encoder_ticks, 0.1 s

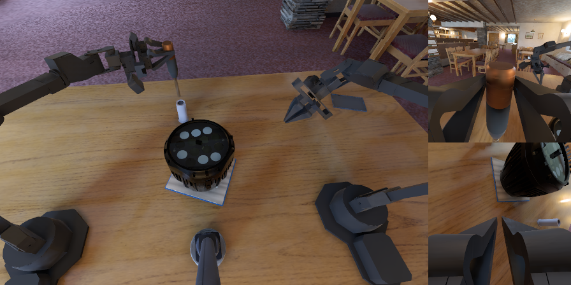R joints 11 -12 118 43 78 21, 315 -284 197, -12 66 -74, 42 72 56, 6. L joints 30 12 87 97 47 78, 468 63 357, 23 -97 -2, -97 -23 -1, 30. Head -6 54. Camera -87 -8 659, 59 -6 -81, -10 -99 0
2168,1916,3392,2539,2936,2291,6,2389,2187,3037,3151,2587,2933,30,1980,2662

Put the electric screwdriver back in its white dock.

2163,1882,3367,2416,2925,2226,6,2383,2239,3015,3184,2542,2890,26,1980,2662
